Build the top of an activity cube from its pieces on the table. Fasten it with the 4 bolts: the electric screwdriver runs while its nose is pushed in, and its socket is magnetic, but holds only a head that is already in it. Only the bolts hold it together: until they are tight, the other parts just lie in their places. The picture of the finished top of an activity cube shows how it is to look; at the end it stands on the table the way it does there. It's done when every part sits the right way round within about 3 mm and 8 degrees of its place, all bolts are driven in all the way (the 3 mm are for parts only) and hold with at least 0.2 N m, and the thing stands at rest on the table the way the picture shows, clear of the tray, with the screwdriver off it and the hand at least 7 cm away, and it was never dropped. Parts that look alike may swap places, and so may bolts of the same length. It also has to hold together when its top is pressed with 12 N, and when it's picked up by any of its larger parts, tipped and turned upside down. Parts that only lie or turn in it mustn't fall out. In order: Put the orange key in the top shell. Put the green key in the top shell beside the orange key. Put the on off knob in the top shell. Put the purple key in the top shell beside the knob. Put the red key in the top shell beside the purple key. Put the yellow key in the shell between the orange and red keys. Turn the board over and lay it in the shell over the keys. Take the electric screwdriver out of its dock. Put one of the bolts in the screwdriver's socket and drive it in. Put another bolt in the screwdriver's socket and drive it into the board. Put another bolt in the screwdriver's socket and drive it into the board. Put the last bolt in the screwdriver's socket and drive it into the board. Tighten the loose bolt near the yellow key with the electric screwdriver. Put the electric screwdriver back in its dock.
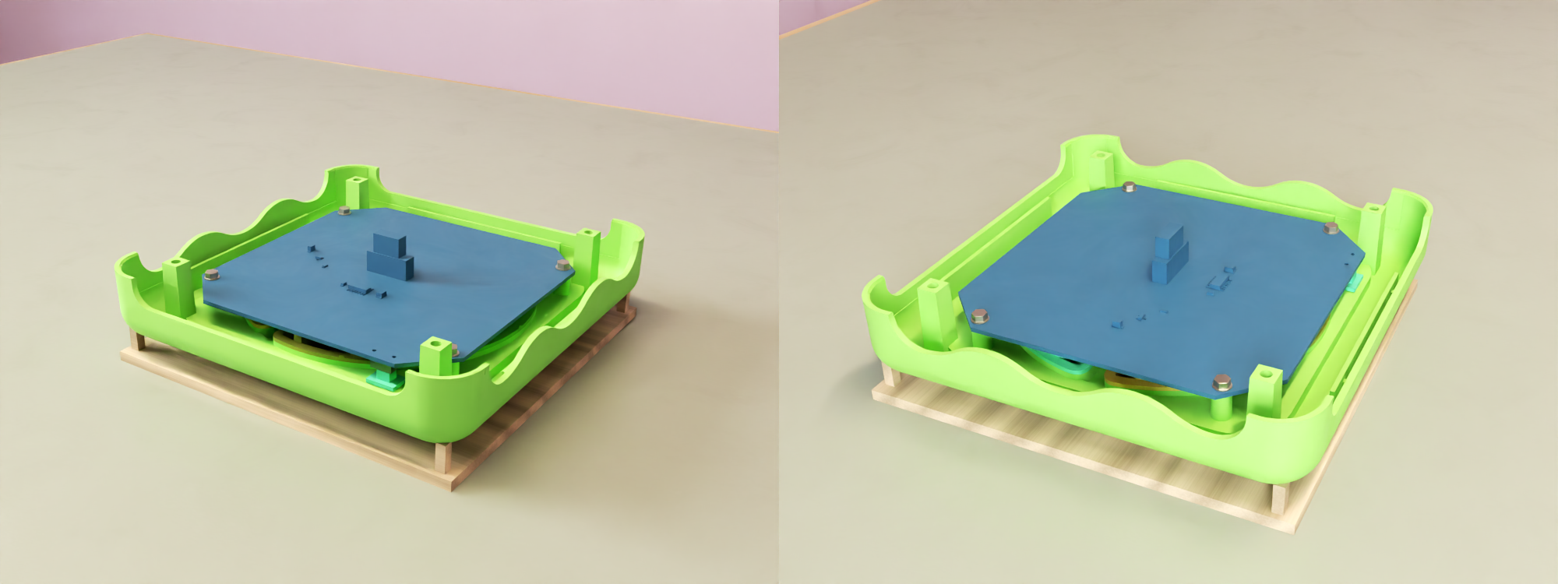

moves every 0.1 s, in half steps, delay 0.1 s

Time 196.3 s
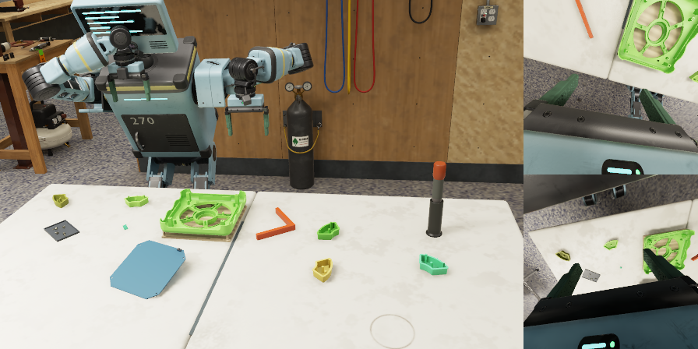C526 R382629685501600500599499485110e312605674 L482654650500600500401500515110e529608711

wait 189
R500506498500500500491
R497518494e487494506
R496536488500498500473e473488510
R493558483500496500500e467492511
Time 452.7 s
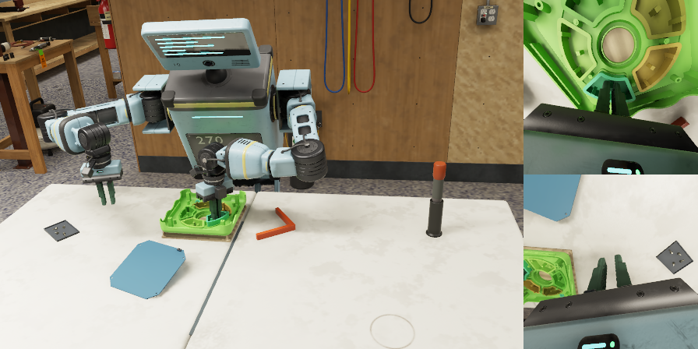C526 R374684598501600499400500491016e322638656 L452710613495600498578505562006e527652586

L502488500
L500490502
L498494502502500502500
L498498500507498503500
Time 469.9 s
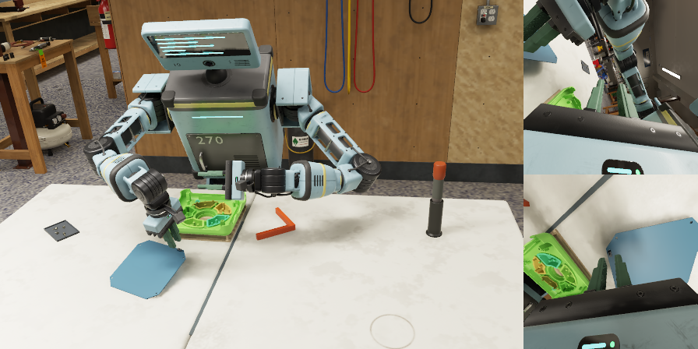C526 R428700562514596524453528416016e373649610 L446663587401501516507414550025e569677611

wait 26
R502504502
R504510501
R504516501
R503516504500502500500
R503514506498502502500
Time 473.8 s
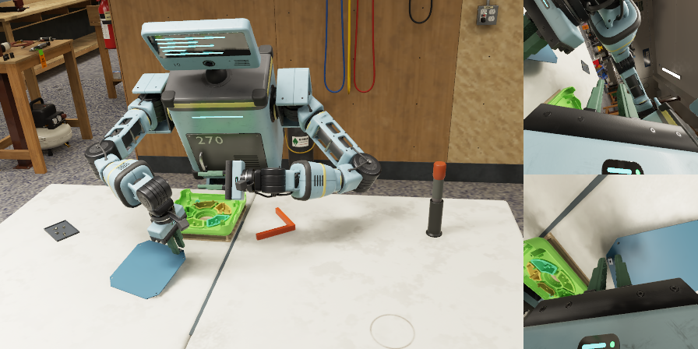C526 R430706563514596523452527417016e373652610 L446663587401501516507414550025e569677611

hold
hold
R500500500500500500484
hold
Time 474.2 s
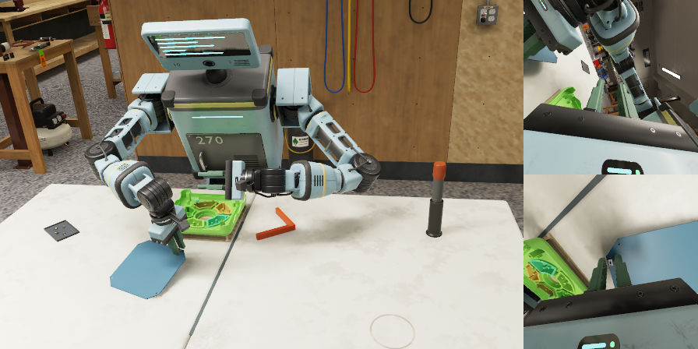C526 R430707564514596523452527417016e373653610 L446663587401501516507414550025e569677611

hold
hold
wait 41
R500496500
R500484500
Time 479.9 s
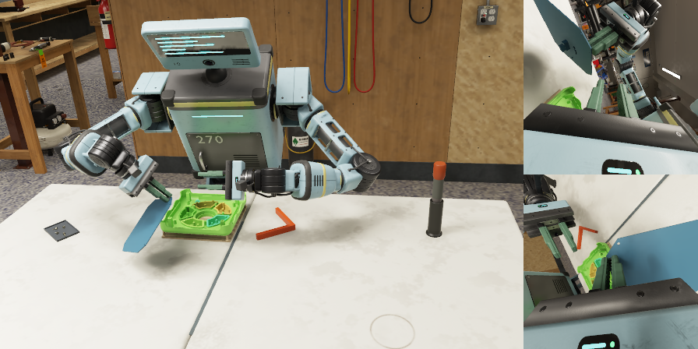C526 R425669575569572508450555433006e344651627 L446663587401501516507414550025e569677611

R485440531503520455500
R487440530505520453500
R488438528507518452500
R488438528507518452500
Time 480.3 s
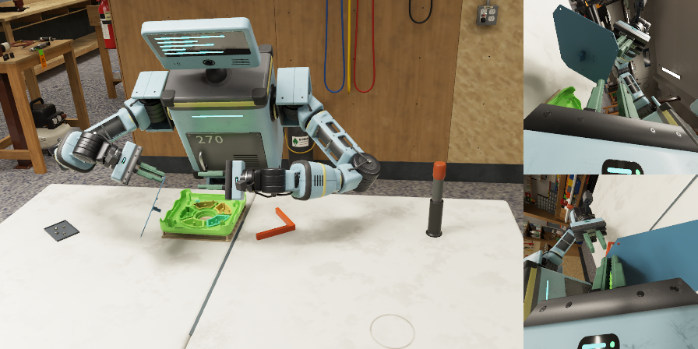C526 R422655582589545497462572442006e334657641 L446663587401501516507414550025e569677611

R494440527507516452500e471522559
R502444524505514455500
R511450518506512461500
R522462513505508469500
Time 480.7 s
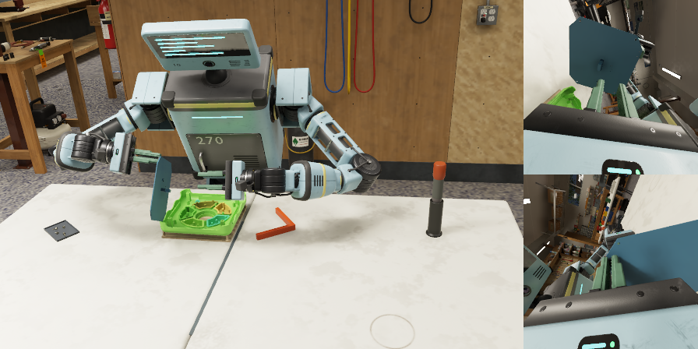C526 R421643587598513487483584448006e328662654 L446663587401501516507414550025e569677611

R535476505503506479500
R546488497500502490500
R548496494
R538498496
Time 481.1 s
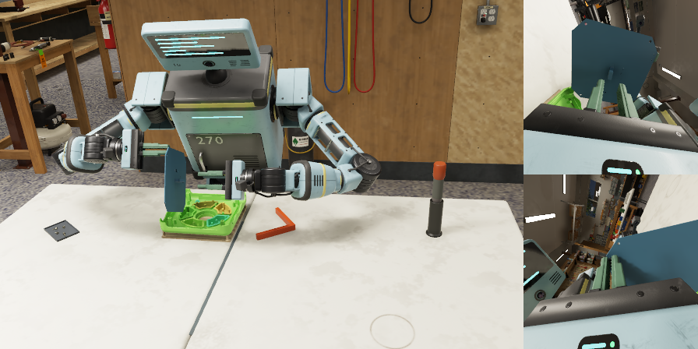C526 R429638588599500485492586450006e330666653 L446663587401501516507414550025e569677611

R524498498
hold
R502500500
hold
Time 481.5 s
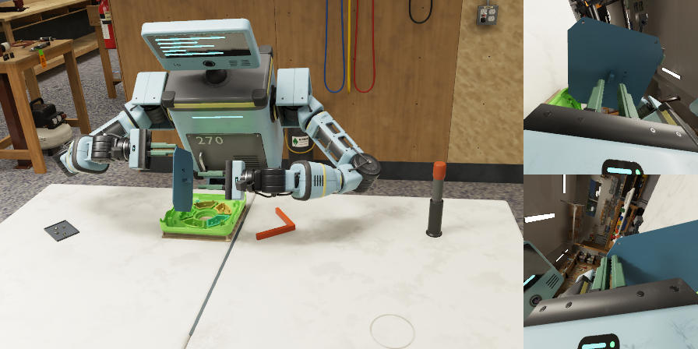C526 R434638587599500485492586450006e332666650 L446663587401501516507414550025e569677611

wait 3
B498500500
B489497500
B475494500
R499496508500502498500 B461491500
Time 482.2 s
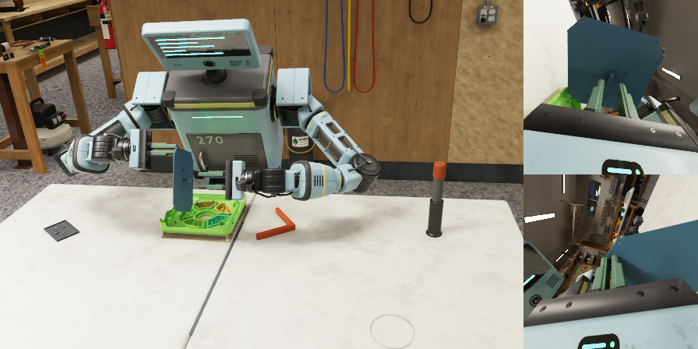C526 R434639589599500485492587451006e332666651 L446664589401501516507413550025e568677613

R500496510 B455489501
L501498506 B457489501
B468492500
B484496500
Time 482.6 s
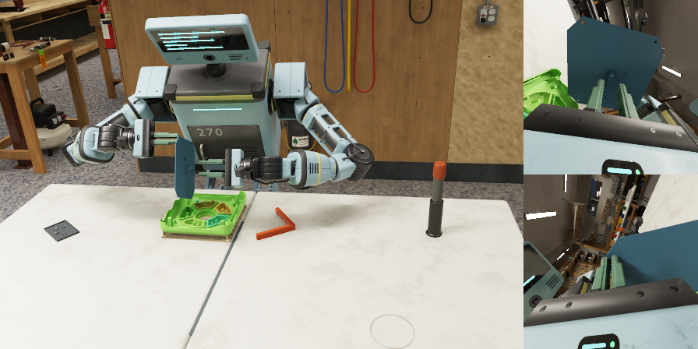C526 R432638610599499484492586450006e330667669 L444663609401501516507414550025e567677631

hold
hold
R501502496500498500500
R501498504
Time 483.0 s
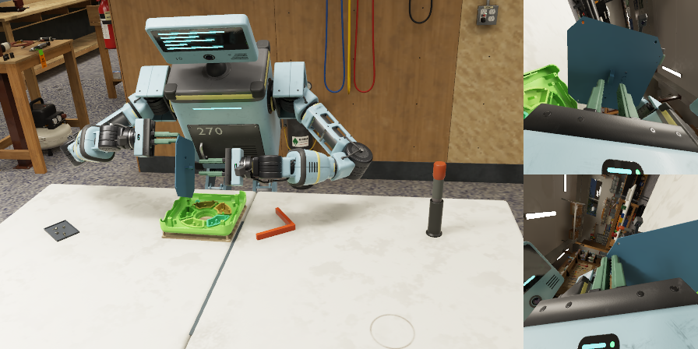C526 R432638610599500484492587451006e330667673 L444664610401501515507414550025e567677635

hold
hold
hold
hold
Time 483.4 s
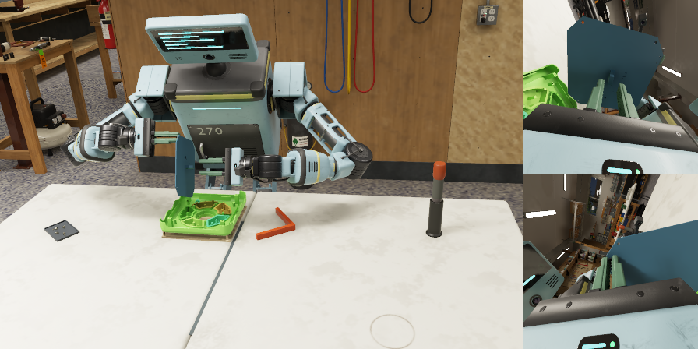C526 R432638611599500485493587450006e330667673 L444663611401501515507414550025e567677635

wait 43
L492498499
L480496501500500498500
L468496503
L462498504
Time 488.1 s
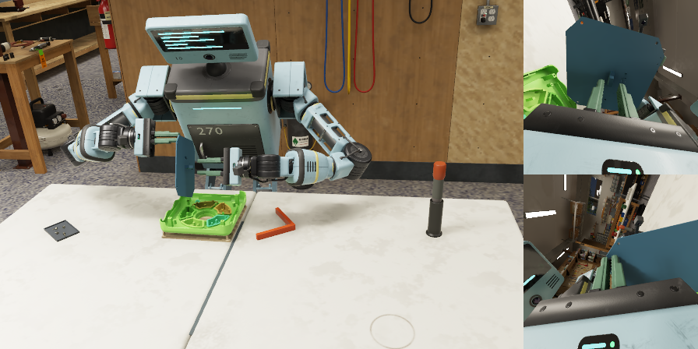C526 R432638611599500485493587450006e330667673 L442663611401501515507414550025e566677634

L466502505
L474500504
L484500502
hold
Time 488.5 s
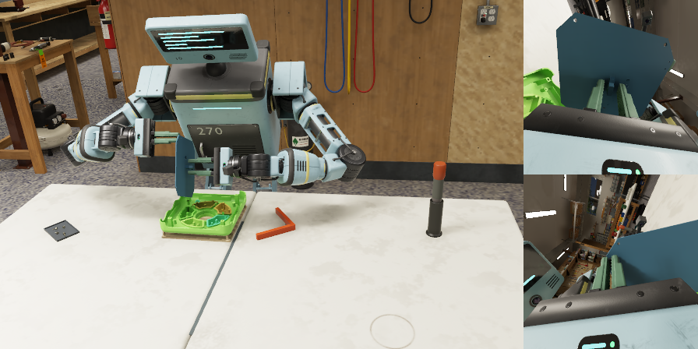C526 R432638611599500485493587450006e330667673 L435663612401501516507414550025e560677630

hold
L500500500500500500476
hold
hold
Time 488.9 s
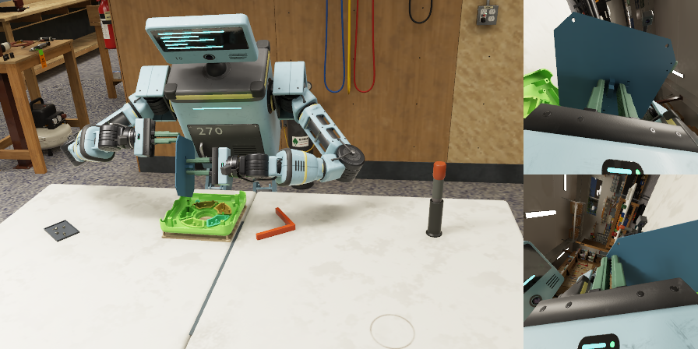C526 R432638611599500485493587450006e330667673 L434663612401501515507414550016e560677630

hold
hold
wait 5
R500500500500500500515
R500500500500500500510
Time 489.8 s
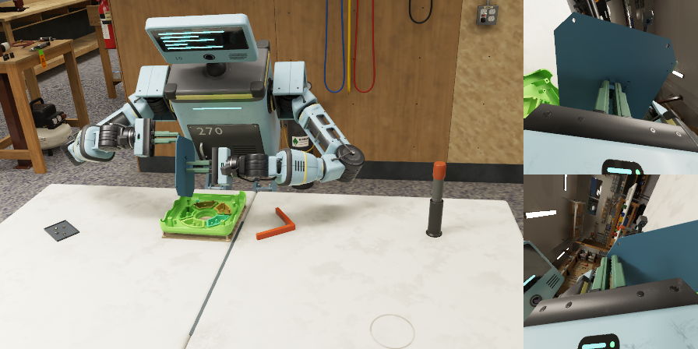C526 R432638611599499485493587450007e330667673 L434663612401501515507414550008e560677630

hold
hold
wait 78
L502500500
R490500502 L512500498
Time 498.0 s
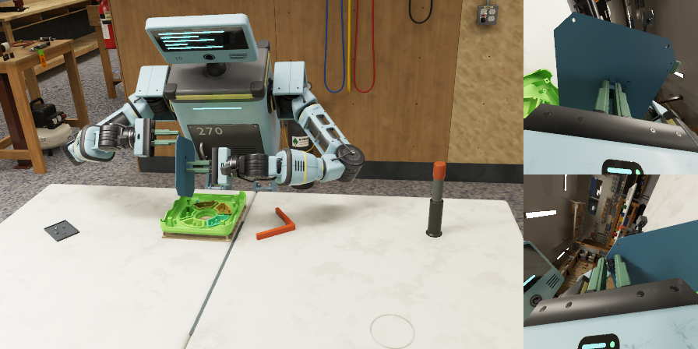C526 R432638611599499485493587450016e330667673 L434663612401502516507414550008e560677630

R476500504 L524500498500500498500
R455500507 L530502499495500495500
R433500511 L532508499490500489500
R415494511 L527516504478502477500e531448491
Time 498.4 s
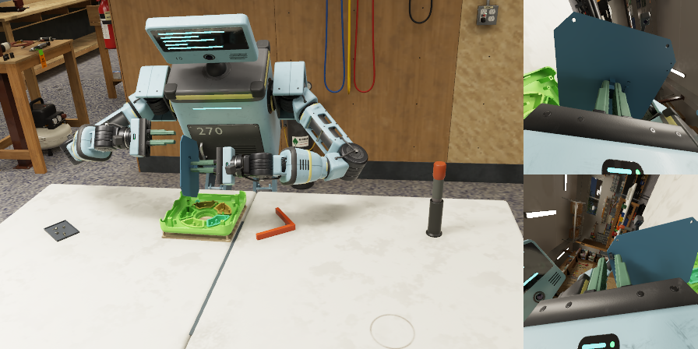C526 R427638612599499485493587450016e328667677 L439663612401504515505414551008e563676631

R405488511 L518524511468506466500
R403482511 L508530515461508460500
R403478515 L504536515459512456500
R409474516 L502536514458514454500e480428461
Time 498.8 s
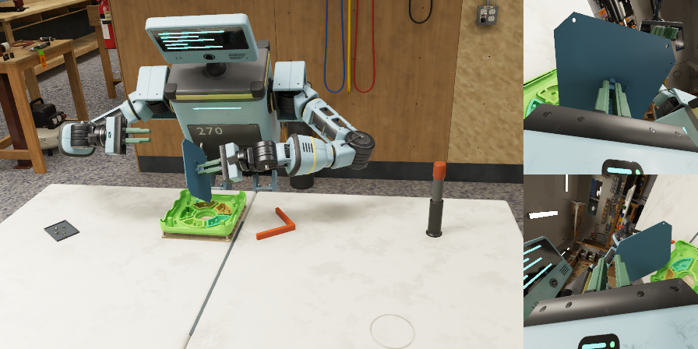C526 R407636614599500484492587450016e322664688 L443668614405529515489428568008e568663628

R415474515 L499536516460518454500
R429476513 L496534515462520453500
R443480511 L496532515464524453500
R460486506 L499532516468526452500
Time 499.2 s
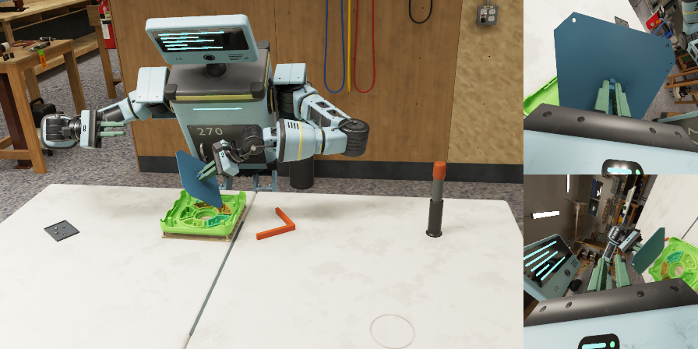C526 R389630618599500484493587450016e318658696 L443676617423563512480458588008e561650619

R474490502 L499532516471528454500e426446465
R486494500 L496530515472530454500
L496530515474532453500
L497534517478534453500
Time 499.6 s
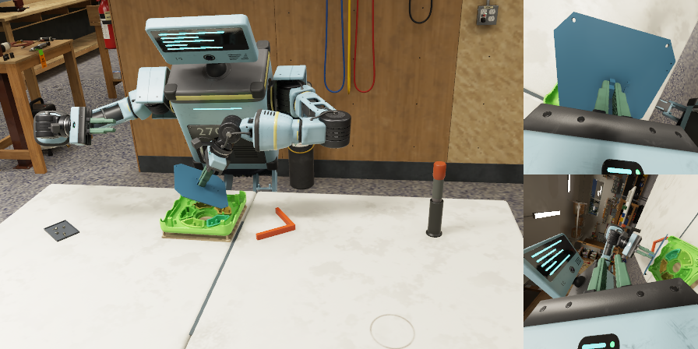C526 R383628618599500485493587450016e317656698 L442683620452587508489485598008e546639612

L499536516483534454500
L500540514487530457500
L500542512490526461500
L500544510494520473500
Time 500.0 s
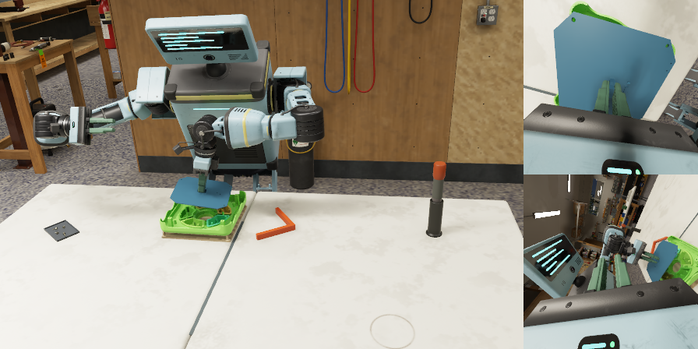C526 R383628618599500485493587450016e317656698 L442691623486599503511498599008e526633609

L501544506496512485500e464506502
L503538504499506494500
L500528502500502498500
L498516500
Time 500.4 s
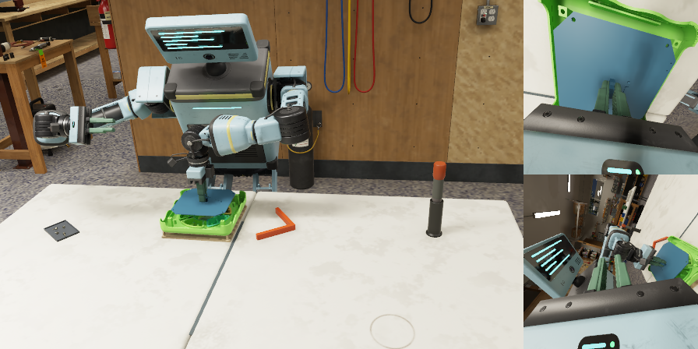C526 R383628618599500485493586450016e317656698 L442700625500600501522499598008e516634609

hold
L500500500
hold
hold
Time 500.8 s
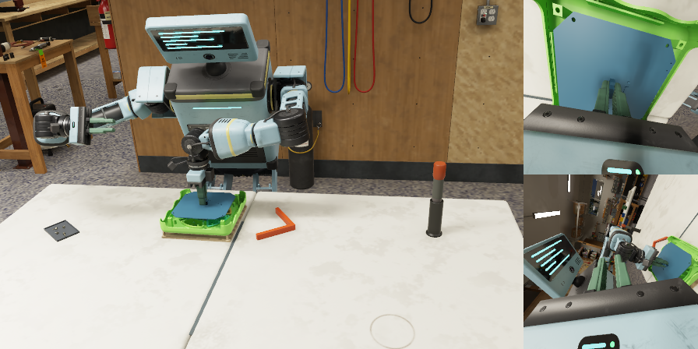C526 R383628618599500485493587450016e317656698 L442702625500600501522499598008e516635609

hold
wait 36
L500500502495500497500
L498500502491500493500
L498498502489500492500
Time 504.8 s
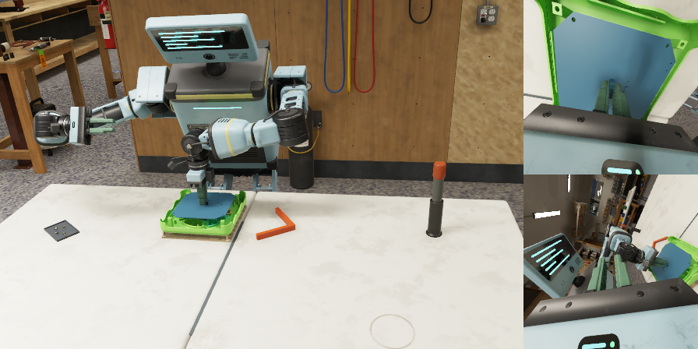C526 R383628618599500485493587450016e317656698 L442702625502600499522501598008e515635609

L498498500489500492500
L500498500489500492500
L500498500489500492500
L500502500491500495500
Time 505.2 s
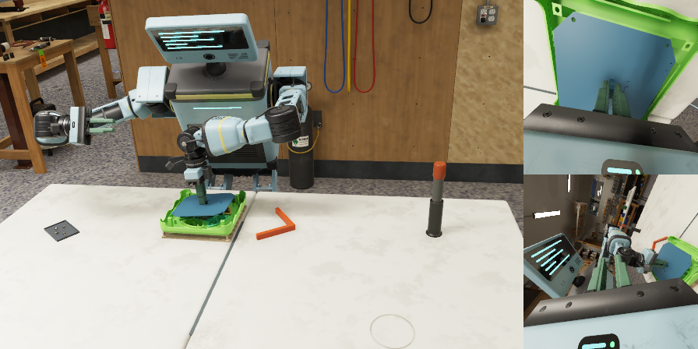C526 R383628618599500485493587450016e317656698 L442702625508599490522508597008e510632609

L498506500
L500506500
L500506500
hold
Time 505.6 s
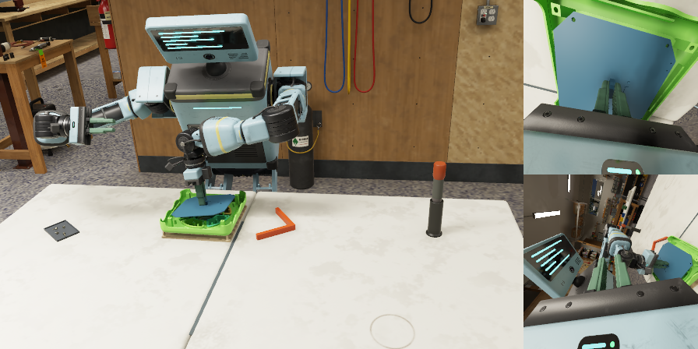C526 R383628618599500485493587450016e317656698 L441703625509599487522510597008e508632610

L500504502
L498502502
L499502504
hold
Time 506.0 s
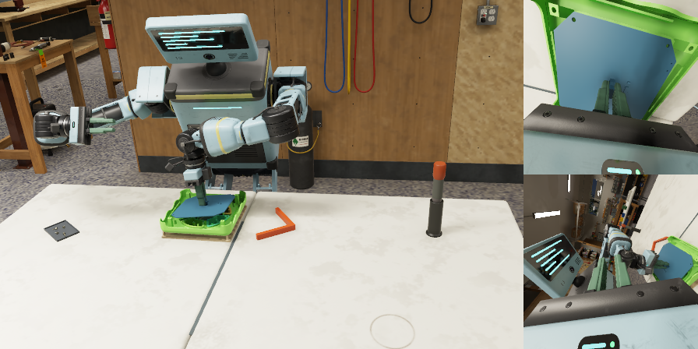C526 R383628618599500485493587450016e317656698 L441704626509599488522510597008e508632610

L498500502
L496498503
L497498505
L498502502504500501500
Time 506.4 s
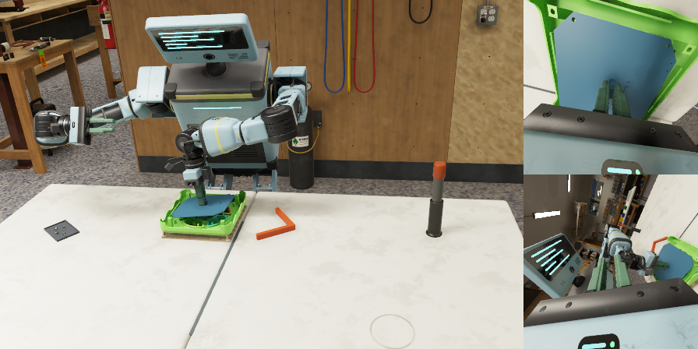C526 R383628618599500485493587450016e317656698 L441704626510599487522510597008e507632610

L500508500507500505500
L502512500509500507500
L502510500511500506500
L502508498511500506500
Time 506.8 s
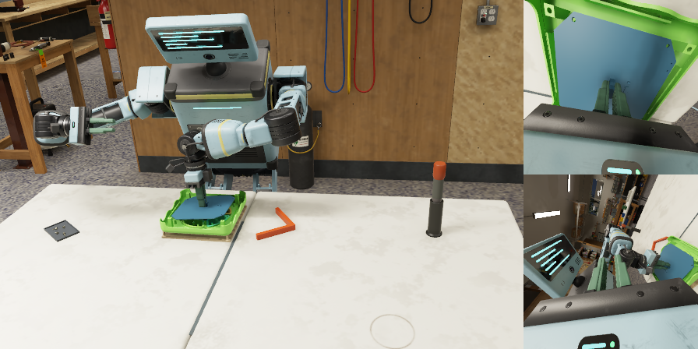C526 R383628618599500485493587450016e317656698 L441705626506600492522506597008e510634609

L502510498509500507500
L501510496509500507500
L501508496509500505500
L502506498507500503500
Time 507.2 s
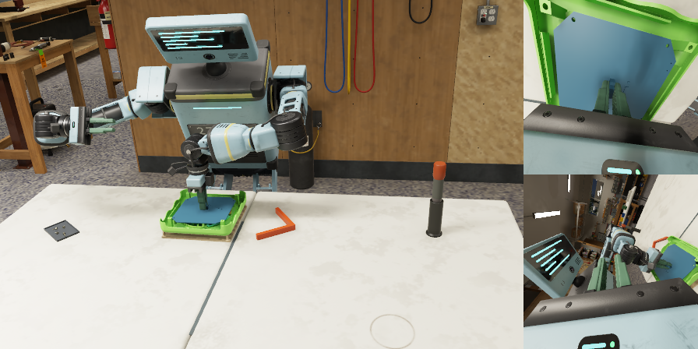C526 R383628618599500485493587450016e317656698 L441707625502600500522500598008e514638609

L502502500502500502500
hold
hold
hold
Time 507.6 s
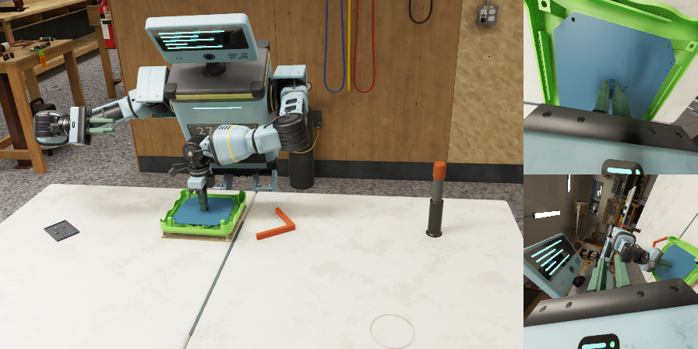C526 R383628618599500485493587450016e317656698 L442708625500600502522498598008e516639609

hold
hold
hold
hold
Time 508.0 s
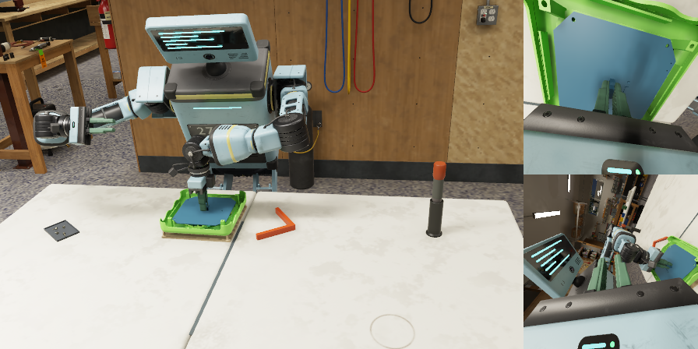C526 R383628618599500485493587450016e317656698 L442708625500600502522498598008e516639609

hold
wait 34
L500500498
L500502498
L500502498
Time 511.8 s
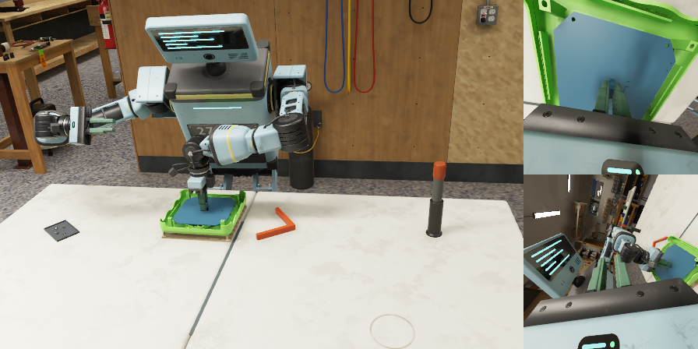C526 R383628618599500485493587450016e317656698 L442708625501600502522498598008e516639609

hold
L500502500
hold
hold
L500500500
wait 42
L500500500500500500514
L500500500500500500512
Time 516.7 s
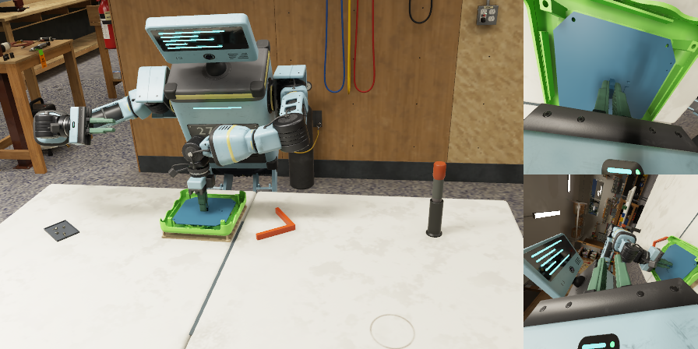C526 R383628618599500485493587450016e317656698 L442708625501600502522498598008e516639609

hold
hold
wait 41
L500494500
L502482500
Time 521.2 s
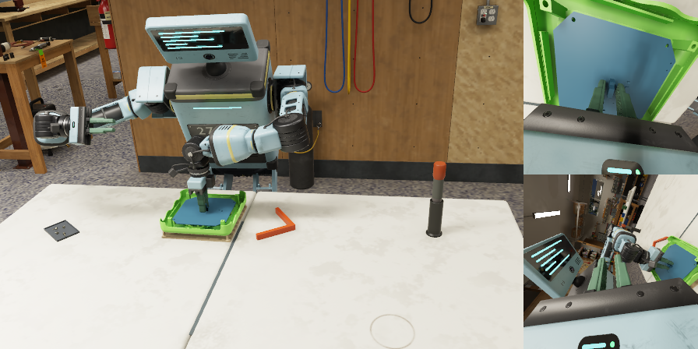C526 R383628618599500485493587450016e317656698 L442708625501600502522498598020e516639609

L502462500
L498440500
L496426501
L498430500498500500500
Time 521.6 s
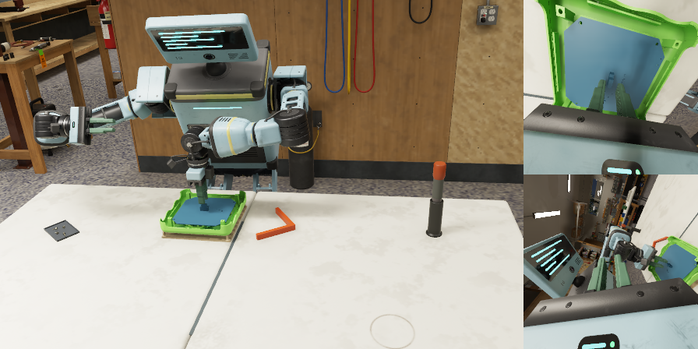C526 R383628618599500485493587450016e317656698 L442698625500600502522498598020e516635609

L500444500
L500460500498500500500
L500474498e500478502
hold
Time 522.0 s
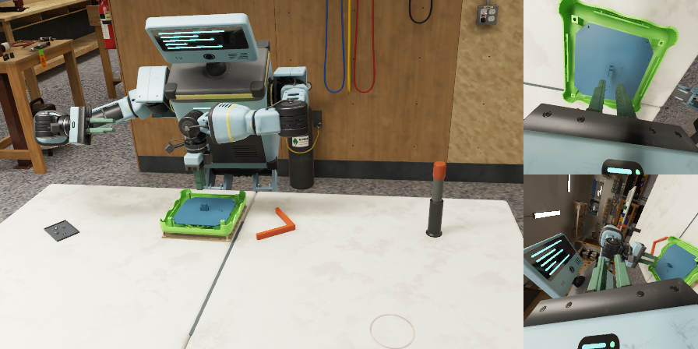C526 R383628618599500485493587450016e317656698 L441688625500600500522500598020e517628609

hold
hold
hold
hold
R500496500 L500494500e502506500
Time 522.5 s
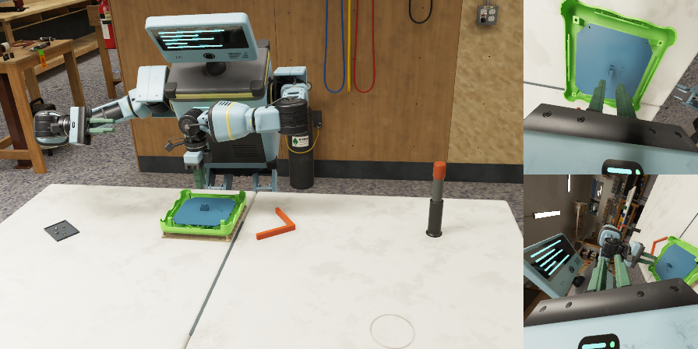C526 R383628618599500485493587450016e317656698 L441686625500600500522500598020e517627609

R500484502e503500495 L502482498e502516500
R500466502498500500500e507492493 L502466498498500500500e502516502
R500452502e509476493 L500452500e501504506
R500440502e511458494 L498440500498500500500e498486512
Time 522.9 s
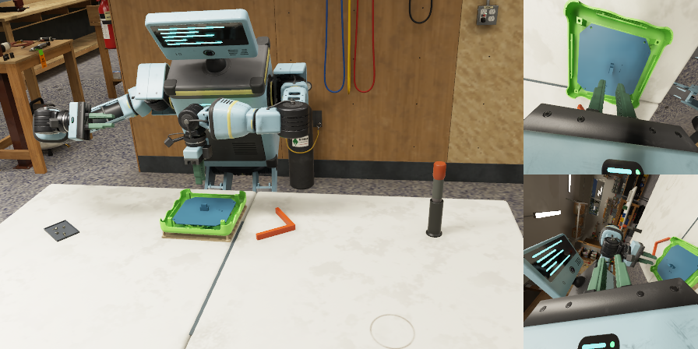C526 R383623619599499485493586450016e318655697 L442681624500600499522501598020e517629609

R500442502e512454496 L500442500e499480516
R500446500500500500500e514454498 L500448500e501480518
R500458498e516462499 L500460500e499488520
R499478496502500500500e516478499 L500478500e499504520
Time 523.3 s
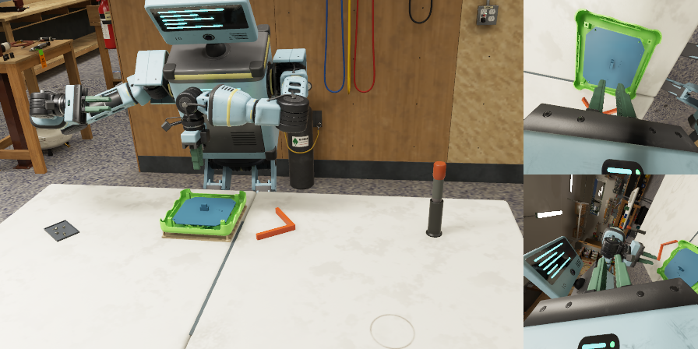C526 R383610619599500485493586449016e320646696 L441668624500600499522501598020e517625612

R499498496 L500496502502500500500e499520516
hold
hold
R500494500 L500496498
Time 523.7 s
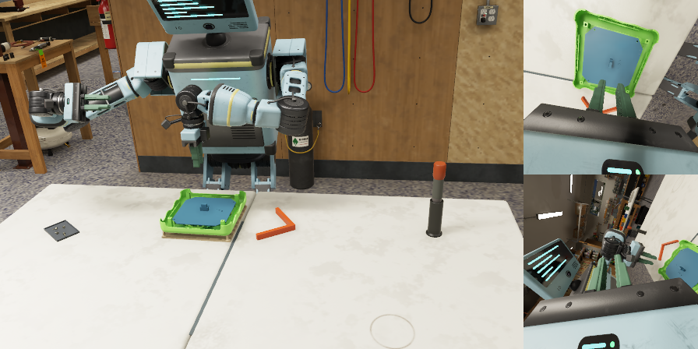C526 R383610618599499485493587451016e322643696 L442668625500600500522500598020e517628615

hold
hold
hold
hold
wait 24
